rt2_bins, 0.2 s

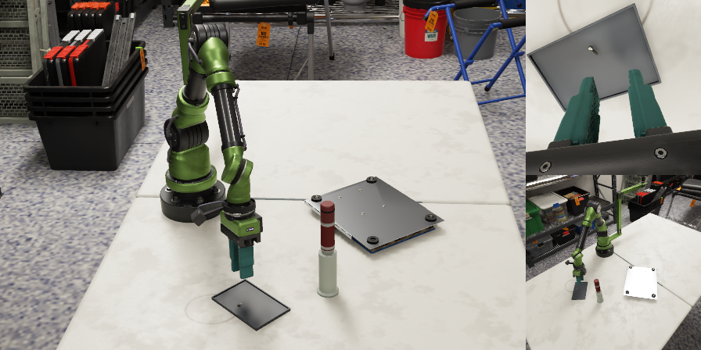R 183 -375 72, 2 -16 -99, -56 81 -14, 30. Camera 422 -1718 1019, -12 87 -47, 99 11 -4

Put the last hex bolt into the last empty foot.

0 126 119 124 123 139 155 173
